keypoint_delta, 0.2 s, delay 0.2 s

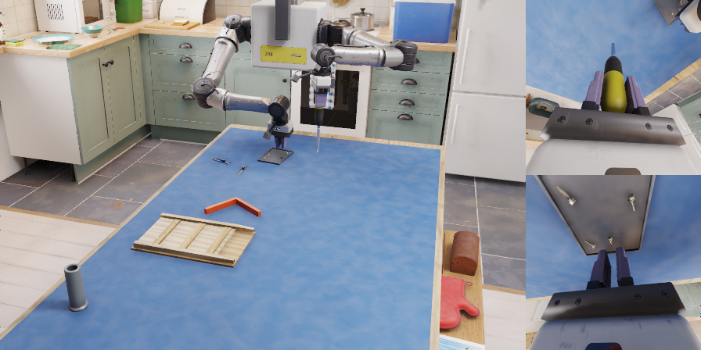R 78 840 2195, 8 98 19, -93 0 37, 13. L 210 607 2016, -2 100 0, -9 0 100, 32. Base. Camera 877, 0 41 91, 100 0 0

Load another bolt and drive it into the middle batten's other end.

R500520501500500499500500499 L500499500502500468497500531
